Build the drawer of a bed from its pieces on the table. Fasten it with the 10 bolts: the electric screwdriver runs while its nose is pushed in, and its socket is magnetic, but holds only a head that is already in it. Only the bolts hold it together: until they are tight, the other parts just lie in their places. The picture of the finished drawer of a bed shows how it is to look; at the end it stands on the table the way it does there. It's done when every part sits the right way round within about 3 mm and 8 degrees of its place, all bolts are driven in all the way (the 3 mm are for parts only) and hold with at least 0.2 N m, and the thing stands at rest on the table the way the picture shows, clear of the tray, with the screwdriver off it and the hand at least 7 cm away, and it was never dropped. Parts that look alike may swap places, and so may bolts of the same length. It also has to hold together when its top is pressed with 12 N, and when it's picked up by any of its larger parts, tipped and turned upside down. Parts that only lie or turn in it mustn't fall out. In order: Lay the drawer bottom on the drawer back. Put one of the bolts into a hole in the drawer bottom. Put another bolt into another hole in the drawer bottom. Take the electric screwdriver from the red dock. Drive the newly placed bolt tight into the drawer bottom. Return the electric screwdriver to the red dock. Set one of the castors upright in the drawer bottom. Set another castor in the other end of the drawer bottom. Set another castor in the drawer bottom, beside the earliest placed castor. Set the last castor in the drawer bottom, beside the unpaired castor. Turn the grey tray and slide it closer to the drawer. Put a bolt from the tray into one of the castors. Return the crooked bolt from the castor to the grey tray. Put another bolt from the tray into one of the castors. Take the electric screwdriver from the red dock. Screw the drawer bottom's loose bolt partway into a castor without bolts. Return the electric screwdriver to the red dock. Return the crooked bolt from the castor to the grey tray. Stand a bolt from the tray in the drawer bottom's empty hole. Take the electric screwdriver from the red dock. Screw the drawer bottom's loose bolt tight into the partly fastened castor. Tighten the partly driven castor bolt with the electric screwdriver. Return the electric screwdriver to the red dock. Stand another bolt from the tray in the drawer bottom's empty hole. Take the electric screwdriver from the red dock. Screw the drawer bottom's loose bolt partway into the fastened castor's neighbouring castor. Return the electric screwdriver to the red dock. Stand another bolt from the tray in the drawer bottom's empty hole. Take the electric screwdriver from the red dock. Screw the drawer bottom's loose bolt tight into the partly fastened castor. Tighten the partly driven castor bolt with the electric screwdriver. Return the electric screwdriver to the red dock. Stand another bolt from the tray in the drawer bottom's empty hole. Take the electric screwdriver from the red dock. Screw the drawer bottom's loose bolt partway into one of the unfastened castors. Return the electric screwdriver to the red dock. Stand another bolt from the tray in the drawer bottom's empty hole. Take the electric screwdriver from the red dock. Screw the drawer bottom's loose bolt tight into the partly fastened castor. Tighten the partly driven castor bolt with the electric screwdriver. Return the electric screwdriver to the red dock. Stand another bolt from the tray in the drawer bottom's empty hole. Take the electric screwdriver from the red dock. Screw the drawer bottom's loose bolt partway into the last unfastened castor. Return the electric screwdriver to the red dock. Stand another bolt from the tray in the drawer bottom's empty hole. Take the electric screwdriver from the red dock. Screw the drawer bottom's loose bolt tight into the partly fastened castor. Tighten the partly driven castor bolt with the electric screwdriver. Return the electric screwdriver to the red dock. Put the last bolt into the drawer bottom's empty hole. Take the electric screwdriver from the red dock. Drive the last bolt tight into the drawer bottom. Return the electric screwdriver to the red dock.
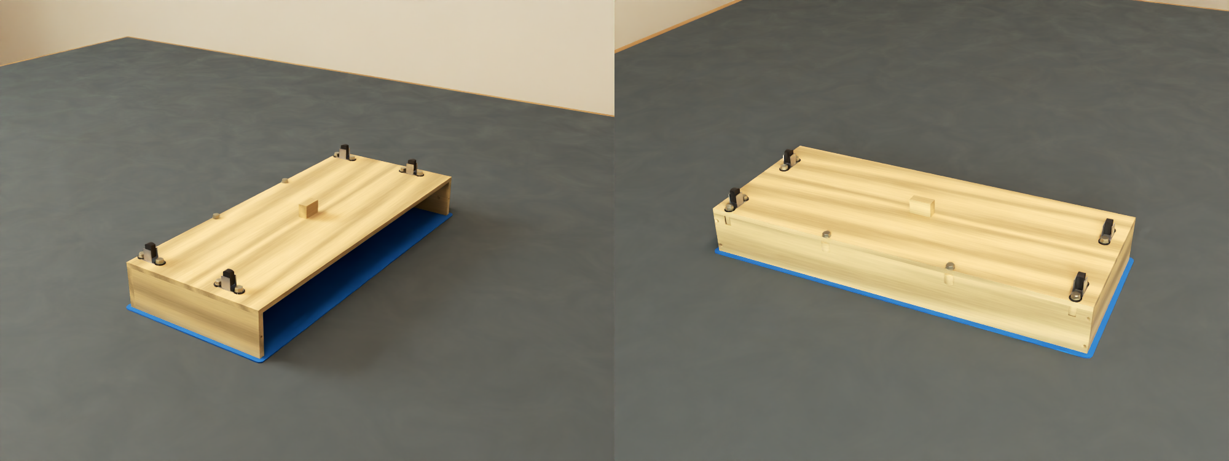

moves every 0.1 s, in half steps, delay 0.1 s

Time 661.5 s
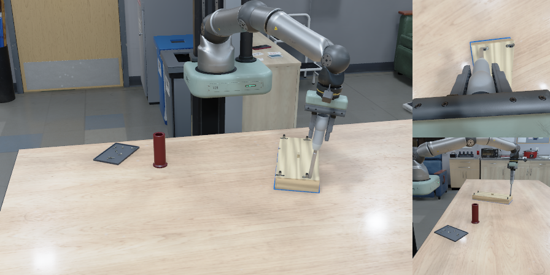C523 R577652602489599502402489517035e535578675

hold
hold
hold
hold
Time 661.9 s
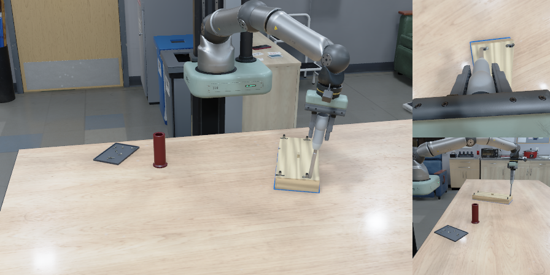C523 R577652602489599502402489517035e535578675

hold
hold
hold
R496502511490500498500
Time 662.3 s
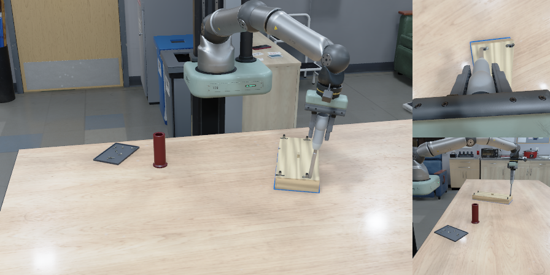C523 R577652602489599502402489517035e535578675

R493502524478498495500e444412517
R494500531472498494500
R507506533472500507500
R518510534470500517500
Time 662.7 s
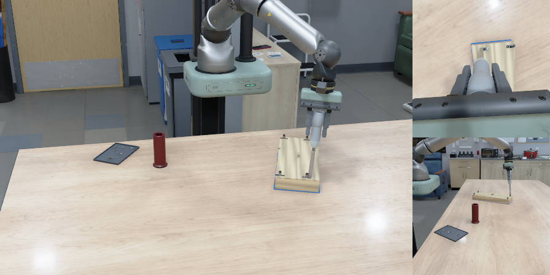C523 R576652608490598481402493518035e527559681

R521512537471500519500
R518512534477500513500
R515508524486500509500
R510502515
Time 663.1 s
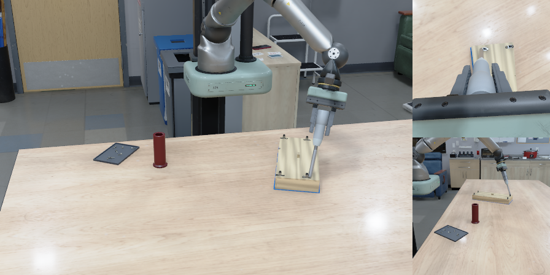C523 R580654614478589461403485520035e538552690

R505494506509500495500
R497488497515500493500
R492484491512500493500
R494482487512500493500
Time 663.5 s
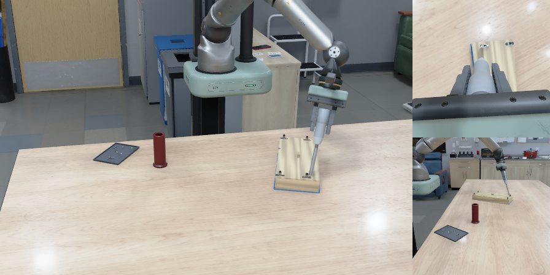C523 R580652614482593468403488519035e535552688

R492478484516500492500
R492480481518500490500
R492480484515500490500
R494484487512500493500
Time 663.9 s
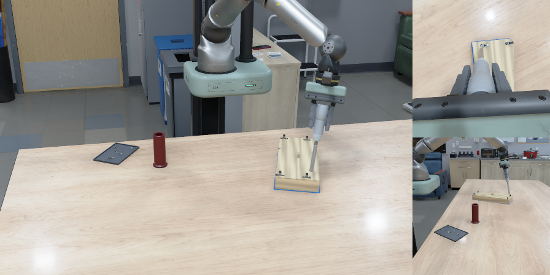C523 R578648611488597480402492518035e529556684

R494486489508500494500
R495490494506500495500
hold
R500498500
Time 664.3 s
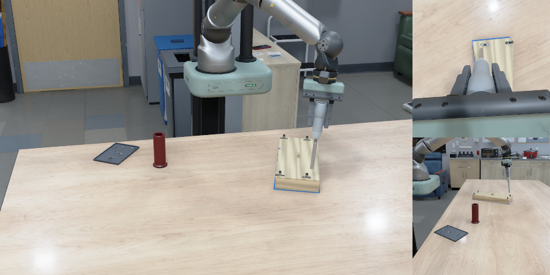C523 R577646609492599485402494518035e527557682

hold
hold
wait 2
R500498500
R491486502
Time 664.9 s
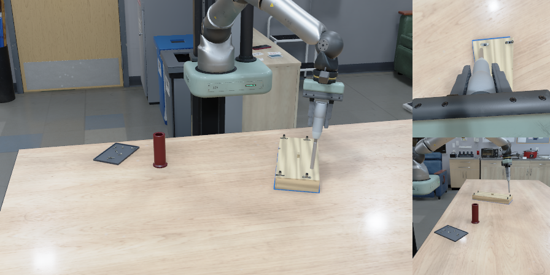C523 R577646609491598485402494518035e527557682

R479468507500502500500
R456462513502508499500
R433468519502512499500
R417474525503518497500
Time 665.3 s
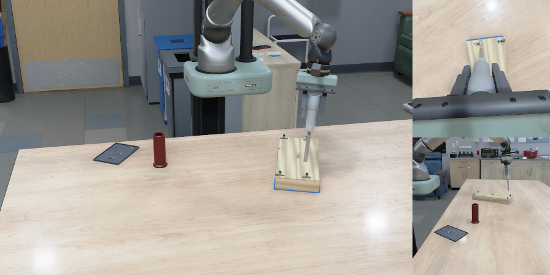C523 R568640612491599486403495523035e520549686

R409476528504522499500e442458527
R404478528504524499500
R402480529505526496500
R403482530505526496500
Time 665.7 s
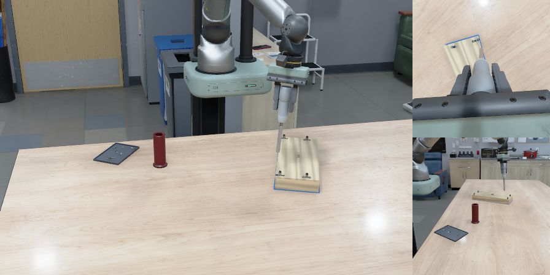C523 R547635618491599490408496540035e508540693

R405486529503526497500
R403488530503526497500
R400488530503524497500
R399488529505524496500e452476537
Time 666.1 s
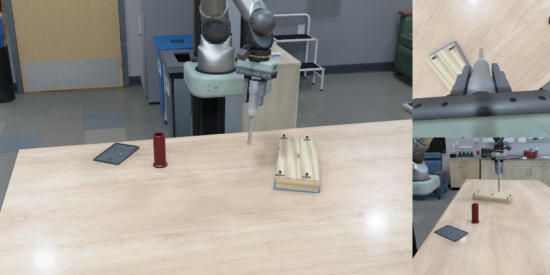C523 R525633624492600494418497557035e498532701

R400488530503526495500
R399486531502526496500
R402484532503524497500
R403486530503524497500
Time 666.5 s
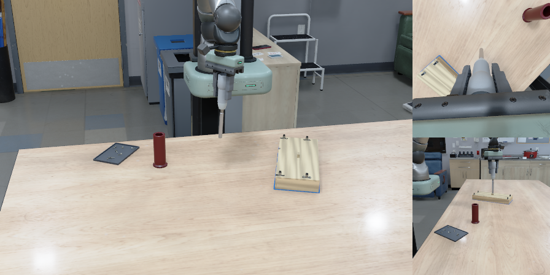C523 R503630631495600497430498571035e490528710

R400488530502526496500e464488535
R402488532502526496500
R405488532502524496500
R407490532502524496500
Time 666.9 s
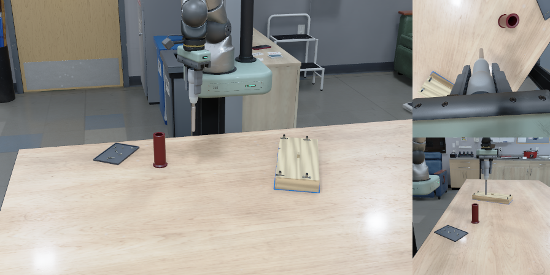C523 R484628637497600499443499582035e484526715

R405492532502522496500
R413496530500518497500
R428502526500510500500
R447510518500506500500
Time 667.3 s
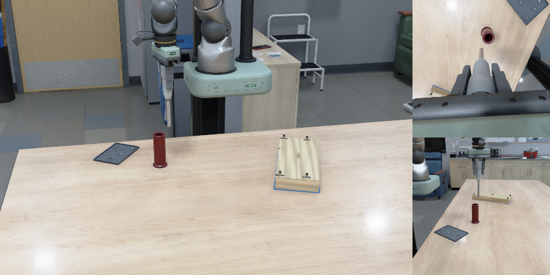C523 R465627643500600500456500590035e479524721

R468518511
R484514506
R494504502
R498500501
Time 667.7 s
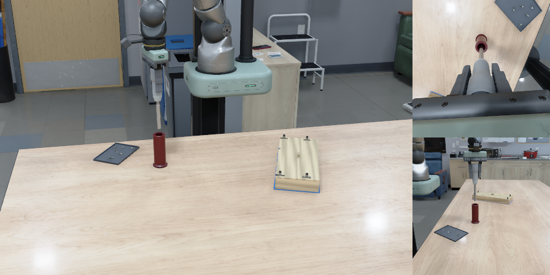C523 R458630645500600500458500591035e475525721

hold
hold
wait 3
R500504500e492502499
R500522500
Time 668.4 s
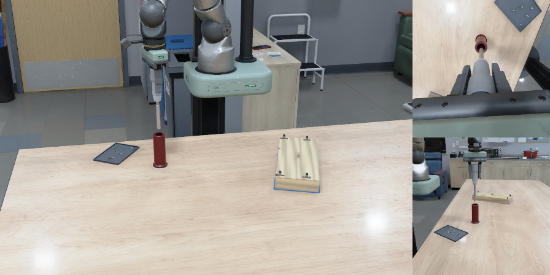C523 R458630645500600500458500591035e475525721

R500540500498500501500
R502554499
R502560499
R500560500
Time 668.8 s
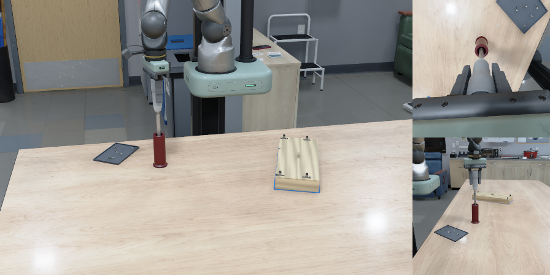C523 R458642645499600499458500591035e472529717

R501554502
R501548502
R501544502
R500536500e487518485
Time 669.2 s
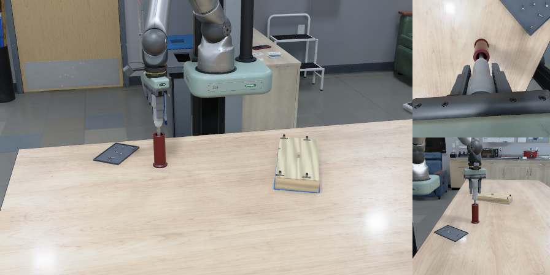C523 R458652645499600499458500591035e470532713

R498530501
R498524501
R501520502
R501514502
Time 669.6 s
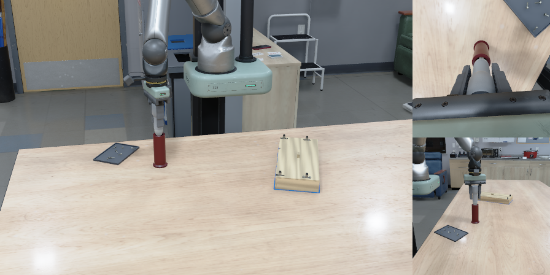C523 R458659645500600499458500591035e468536710

R500508500
hold
R500500500501500502500
hold
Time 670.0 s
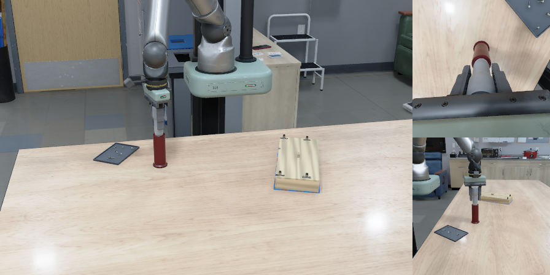C523 R458661646499600499458500591035e468537708

hold
R500500500500500500525
hold
hold
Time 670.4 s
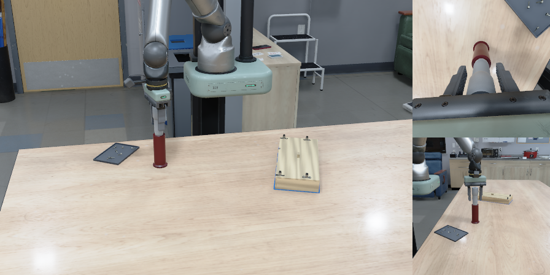C523 R458661645499600500458500591060e468537708

hold
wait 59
R500496500
R500476500
R502454499
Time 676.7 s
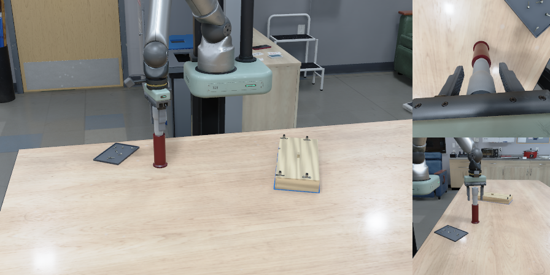C523 R459659645499600500458500591060e469536709

R499430498
R496416501500498500500
R488416507500490500500e508468548
R483428514500482500500
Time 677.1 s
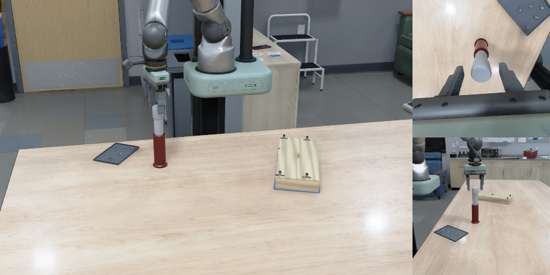C523 R458642646499600499455500589060e472529718

R476454518500474500500
R476480518500466500476
R474494516502464499500
R476496515500464500500
